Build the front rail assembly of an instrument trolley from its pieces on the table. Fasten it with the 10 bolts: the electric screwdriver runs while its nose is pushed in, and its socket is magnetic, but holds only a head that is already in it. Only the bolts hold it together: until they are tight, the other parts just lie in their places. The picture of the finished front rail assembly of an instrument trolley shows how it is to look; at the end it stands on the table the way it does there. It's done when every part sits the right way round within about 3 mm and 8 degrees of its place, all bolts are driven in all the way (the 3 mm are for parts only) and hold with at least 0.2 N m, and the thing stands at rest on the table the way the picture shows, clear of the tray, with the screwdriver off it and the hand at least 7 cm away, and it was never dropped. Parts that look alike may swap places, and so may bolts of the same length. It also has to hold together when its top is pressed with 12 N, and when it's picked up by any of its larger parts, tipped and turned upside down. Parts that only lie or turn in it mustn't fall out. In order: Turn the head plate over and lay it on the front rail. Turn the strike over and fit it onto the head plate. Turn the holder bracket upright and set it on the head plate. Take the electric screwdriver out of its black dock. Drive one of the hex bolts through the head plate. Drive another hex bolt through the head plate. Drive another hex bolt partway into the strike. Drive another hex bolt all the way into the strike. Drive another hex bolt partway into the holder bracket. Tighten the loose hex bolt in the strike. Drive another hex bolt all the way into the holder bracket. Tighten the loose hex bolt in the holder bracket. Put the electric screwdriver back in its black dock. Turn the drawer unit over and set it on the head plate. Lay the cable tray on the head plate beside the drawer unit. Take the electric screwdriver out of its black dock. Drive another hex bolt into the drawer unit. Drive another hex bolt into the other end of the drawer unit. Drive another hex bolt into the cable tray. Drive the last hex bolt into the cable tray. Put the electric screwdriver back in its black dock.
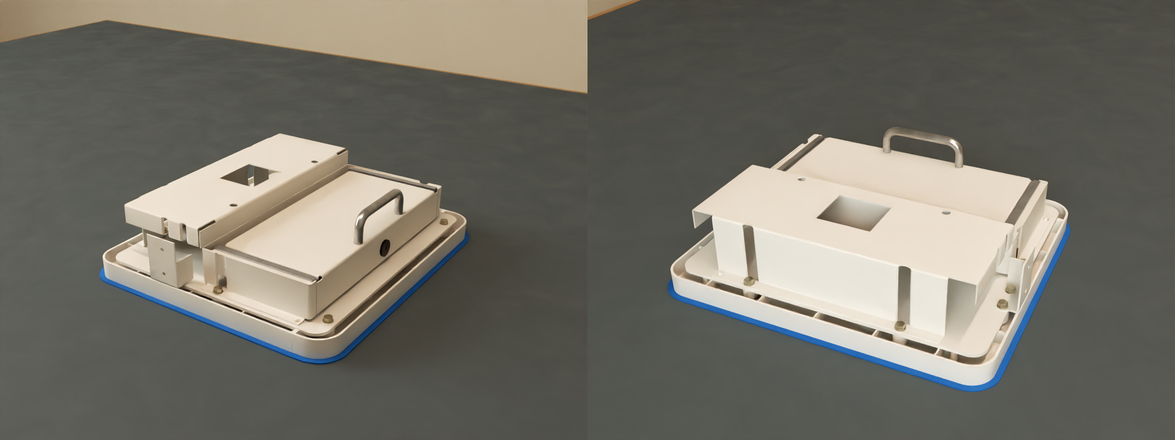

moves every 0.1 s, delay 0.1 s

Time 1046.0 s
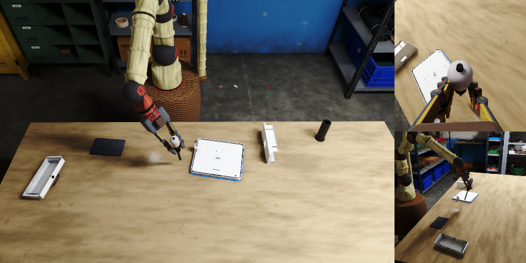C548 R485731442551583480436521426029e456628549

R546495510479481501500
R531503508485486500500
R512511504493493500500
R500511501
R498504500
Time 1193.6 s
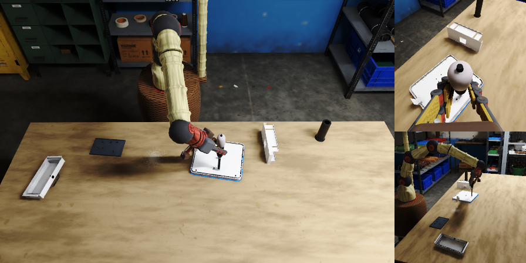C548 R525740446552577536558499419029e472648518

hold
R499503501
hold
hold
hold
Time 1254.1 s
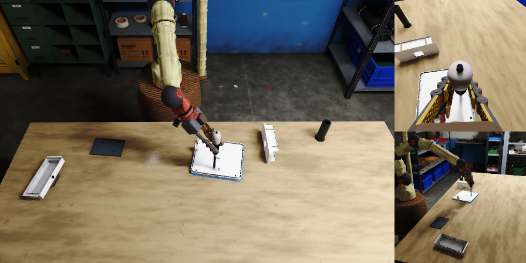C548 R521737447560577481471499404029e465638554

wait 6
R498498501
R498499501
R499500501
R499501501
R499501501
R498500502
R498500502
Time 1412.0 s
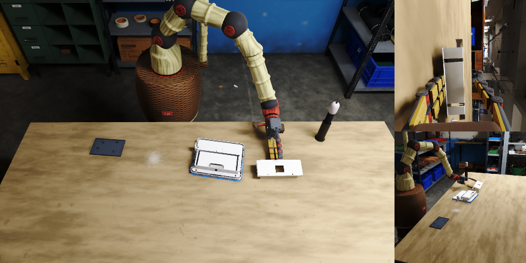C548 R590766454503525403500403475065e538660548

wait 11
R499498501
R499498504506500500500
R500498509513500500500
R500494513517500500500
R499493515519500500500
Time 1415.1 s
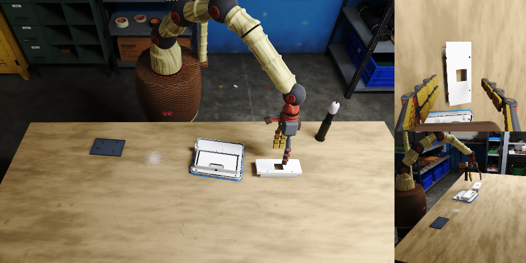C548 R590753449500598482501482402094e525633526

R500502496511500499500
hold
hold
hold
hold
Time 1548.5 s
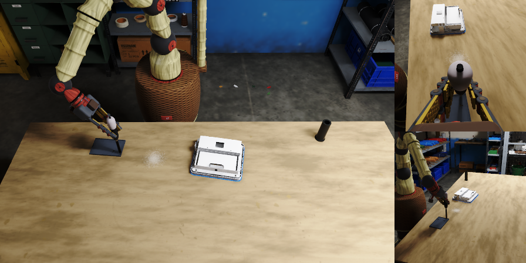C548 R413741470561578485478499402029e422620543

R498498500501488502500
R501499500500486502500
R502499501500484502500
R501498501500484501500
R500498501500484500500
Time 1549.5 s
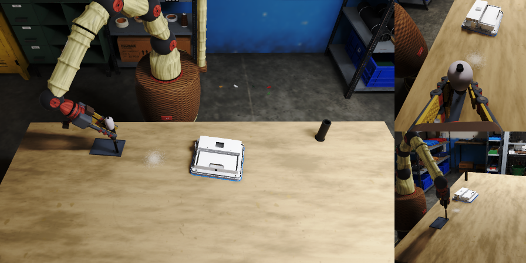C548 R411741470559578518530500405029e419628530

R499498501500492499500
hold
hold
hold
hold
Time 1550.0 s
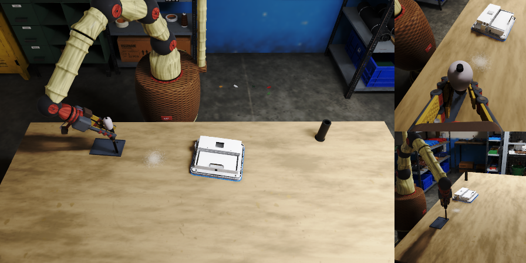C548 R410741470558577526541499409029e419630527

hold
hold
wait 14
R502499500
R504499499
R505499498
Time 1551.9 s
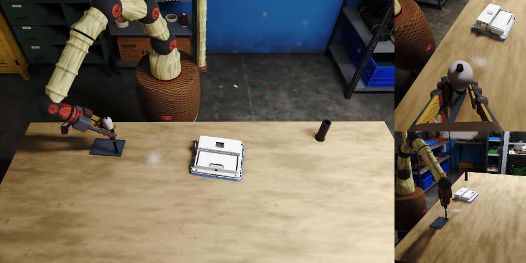C548 R410741470558577526541500409029e419630526

R505499498
R504499498
R504499498
R504499499
hold
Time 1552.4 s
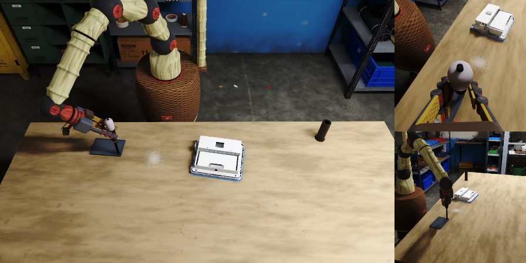C548 R412741468558577526541500409029e419630526

hold
hold
hold
hold
hold
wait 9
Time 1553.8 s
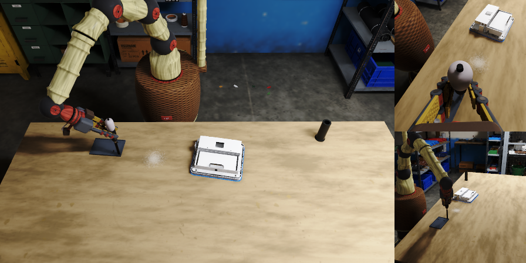C548 R412741468558577526541500409029e419630526

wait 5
R501496501500501501500
R502491500501502501500
R504490496504507503500
R507494490508515506500
R509499485511522509500
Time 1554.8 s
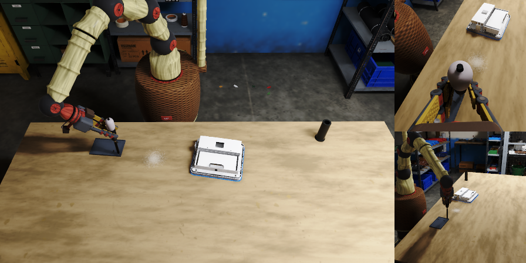C548 R413739467557578524533505406029e420629526

R508501482513527510500
R505502481514529510500
R502503481514530510500
R499504481513531510500
R496504482513531509500
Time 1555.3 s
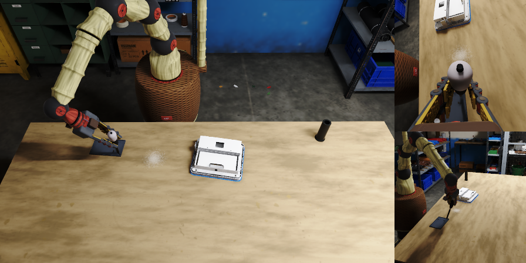C548 R416741456553583517481531407029e423629524

R493504484513532508500
R489505486512532508500
R486506489511532507500
R484506491511532506500
R482505494511533506500
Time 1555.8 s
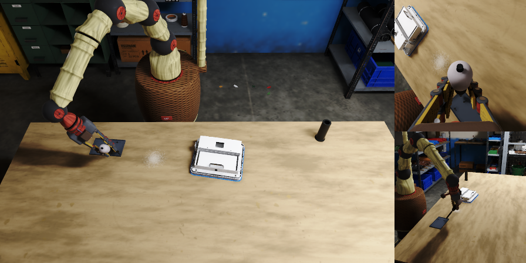C548 R410745448547588507429542443029e422630522

R479504497511533506500
R478503501510533505500
R477503505510533504500
R477503509509534503500
R478502512509534503500
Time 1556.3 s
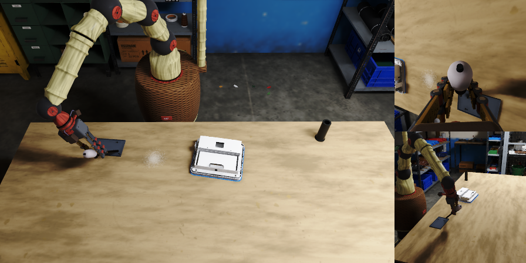C548 R399749447540591498409541504029e419630524

R479502516509534502500
R480502519508534502500
R482502522508534501500
R484501524507534500500
R486502527507534499500
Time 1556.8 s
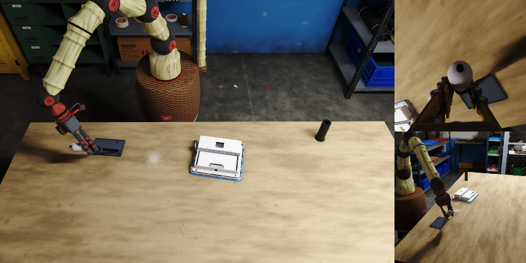C548 R388751456533594488430533563029e416626532

R488502529506534499500
R491501531506534498500
R495501532506534497500
R499500532505534497500
R502500533505534497500
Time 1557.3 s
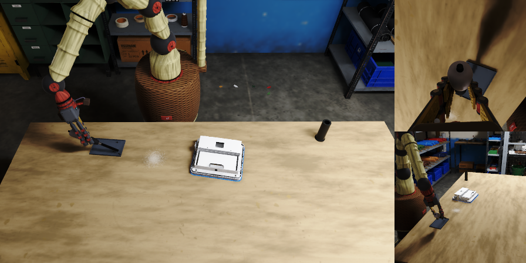C548 R382754471526594478484526595029e417620543

R506500533504534495500
R508499533503533494500
R511500531503533494500
R514503528503532494500
R514504523502527494500
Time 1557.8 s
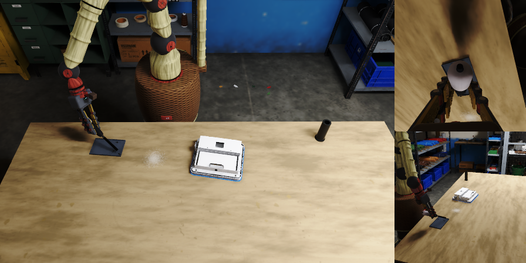C548 R385755487518594470546519587029e423613556

R512502518501520495500
R508500511501512497500
R504499505
hold
hold
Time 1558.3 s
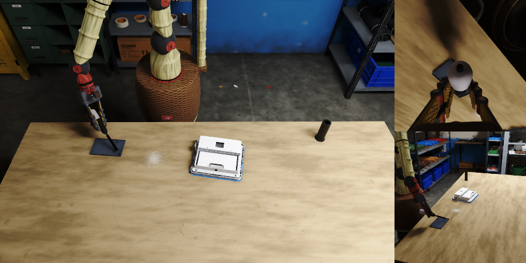C548 R389757494515593467568514572029e427611561

hold
hold
R501497501
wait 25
R501498500
R502498498
R503499496
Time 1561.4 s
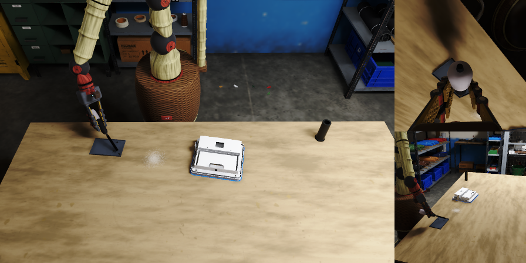C548 R389757493515593467568514572029e427611560

R503499496
R502499497
R502499498
R502499499
R502500500
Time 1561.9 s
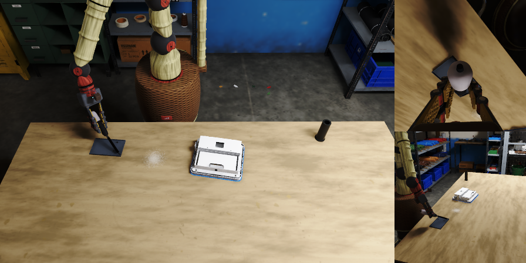C548 R390758491515593467568514572029e427611559

R502500500
R501500501
R501500501
R501500501
R501497501
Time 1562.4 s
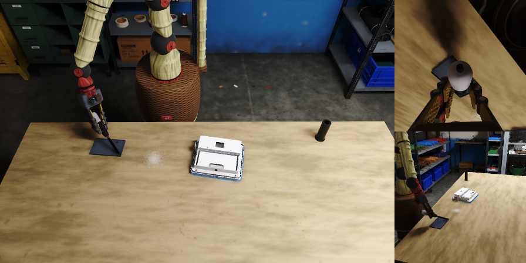C548 R391759491516593467568514572029e426612558

hold
R501497501
hold
hold
hold
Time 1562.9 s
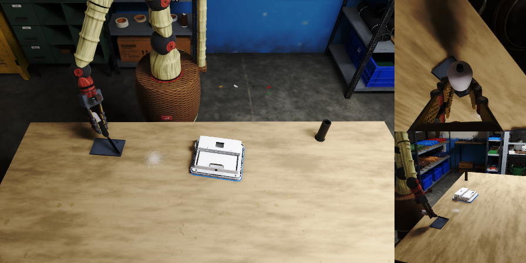C548 R390759491515593467568514572029e427612558

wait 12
R501498500
R502498499
R502498498
hold
R501498498
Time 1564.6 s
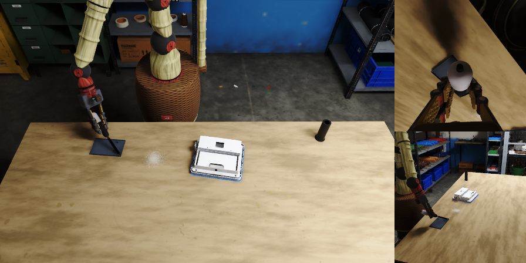C548 R391759490516593468567514572029e427612558

R500498498
R499499498
hold
R502499500
R504498500
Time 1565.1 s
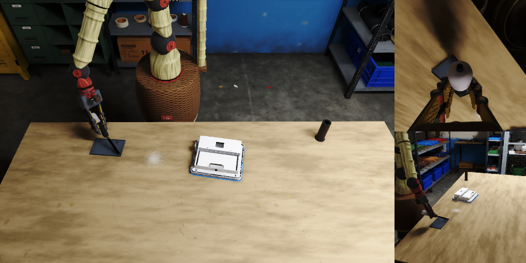C548 R390759490517593468567513573029e426612557

R505498501
R504499501
R504499501
R505499502
R504499501
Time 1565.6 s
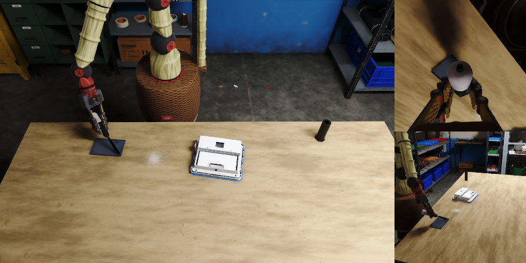C548 R391759490515593467568514572029e427611558

R502499500
R500499499
R500499498
R500498497
R499498498
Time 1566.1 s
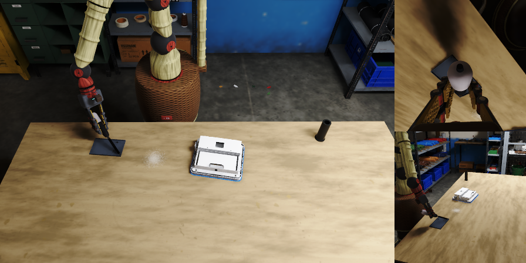C548 R391759490516593468567514573029e427612558

hold
hold
hold
hold
R501498499
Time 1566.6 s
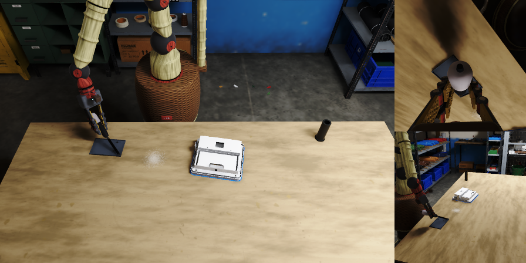C548 R390759490516593468567514573029e426612557

R500498500
R500497502
R498495503
R497494505
R496493507
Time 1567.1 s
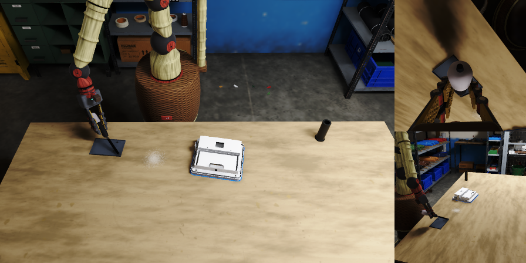C548 R390758490516593467568514572029e426612558

R496493508
R497493506
hold
hold
R501498501
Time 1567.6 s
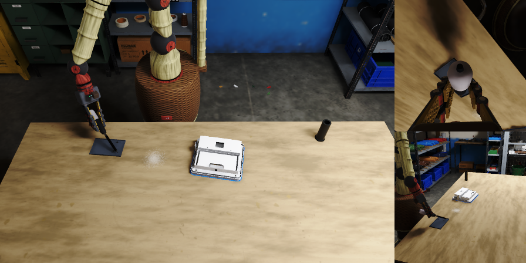C548 R388756492515593467568514572029e427611560

hold
hold
hold
hold
hold
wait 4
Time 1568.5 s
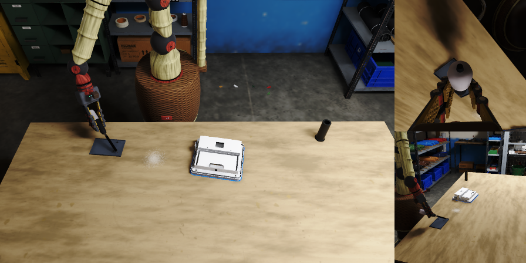C548 R388756492515593467568514572029e427611560

hold
hold
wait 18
R503490501500500501500
R507480500500499502500
R517469496500497504500
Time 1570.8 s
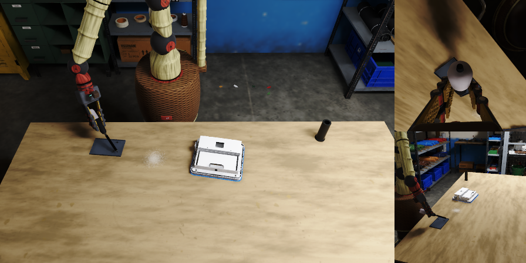C548 R388754492514593467568515572029e428610561

R529463493500495506500
R536459490500494507500
R539459488500494508500
R539459486501494508500
R540460485501493508500
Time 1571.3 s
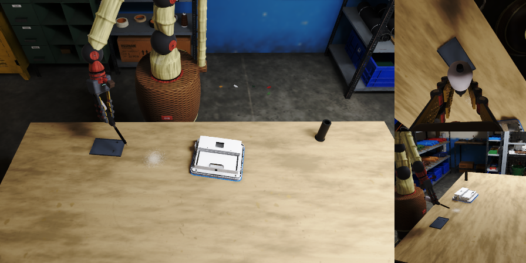C548 R405735488504595469558523578029e446601572

R541462485501492508500
R542466485501492508500
R545469484501492508500
R548473484502492509500
R550477484502492509500
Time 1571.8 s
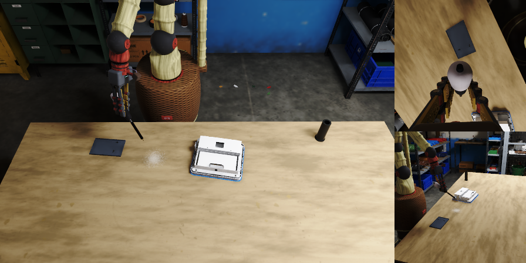C548 R428718479492595471542530586029e458597584

R552481483502492509500
R552484483502492509500
R552486483503492509500
R551488483504491508500
R551489482504491508500
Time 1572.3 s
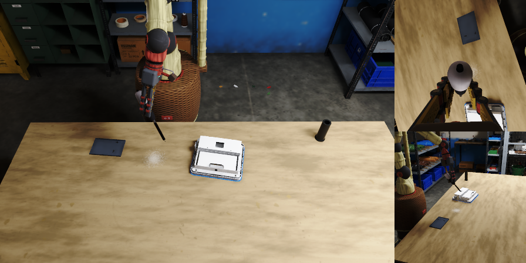C548 R455709470477594474524532592029e460596583

R551492482503492508500
R552494483504492509500
R553495484504492509500
R554496483504492508500
R553497483505492508500
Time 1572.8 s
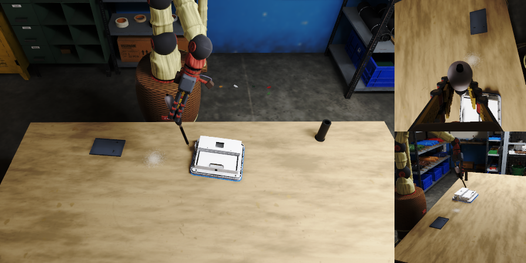C548 R484706460464590476505527596029e469598567

R552497484505493508500
R552499483505493508500
R552502484505493508500
R552507484505493509500
R552510484504493508500
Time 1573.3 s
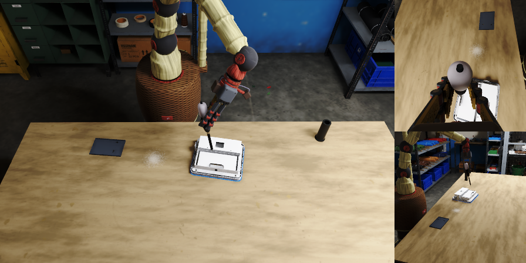C548 R513707451452585480489517598029e487607548

R550515485505493508500
R548518487505493508500
R546522487505494507500
R545524486505494507500
R538527488504495506500
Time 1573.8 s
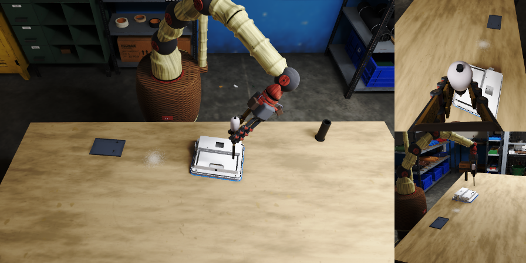C548 R540717443441579482476504597029e511625532

R528529492503496504500
R515526496501498502500
R504522499
R498514501
hold
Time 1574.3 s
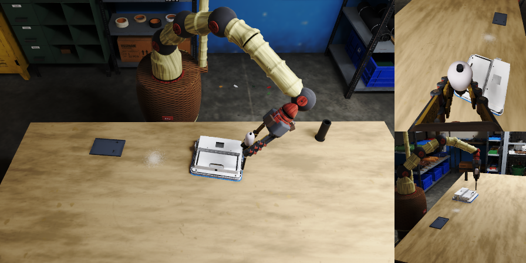C548 R551732440437576483472498596029e524643524

hold
hold
hold
hold
hold
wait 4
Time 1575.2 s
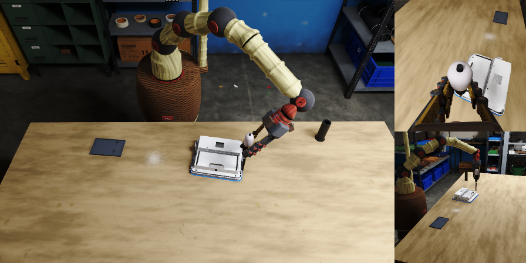C548 R551733440438576483472499596029e524643523

hold
hold
hold
hold
hold
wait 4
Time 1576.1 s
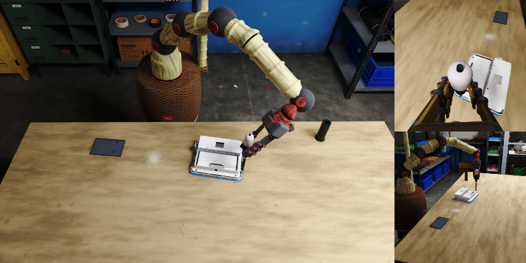C548 R551733440438576483472499596029e524643523

hold
hold
hold
hold
hold
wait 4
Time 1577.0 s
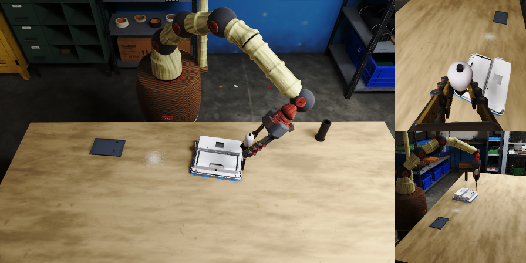C548 R551733440438576483472499596029e524643523

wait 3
R498499503
R495502505
R493504505
R493505504
R495503503
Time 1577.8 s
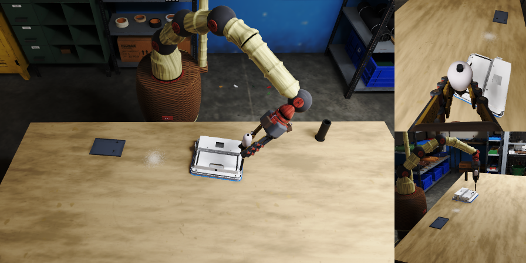C548 R549735441438576482471499596029e523642524

hold
hold
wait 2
R499498501
hold
hold
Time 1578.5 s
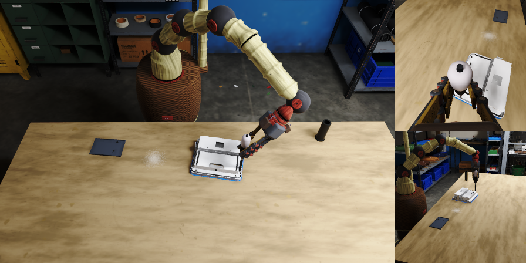C548 R549736441438576483472499596029e523642524

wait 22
R498498501
R498499501
R498500501
R498501501
R499497501
R499497501
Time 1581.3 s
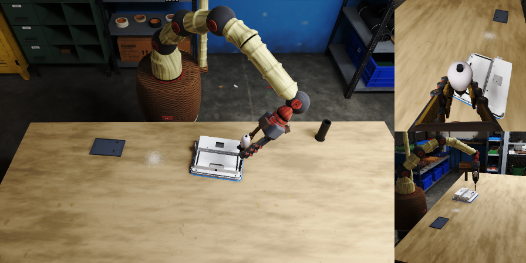C548 R548736441438576482472499596029e523642524

hold
hold
hold
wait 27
R498498501
R498499501
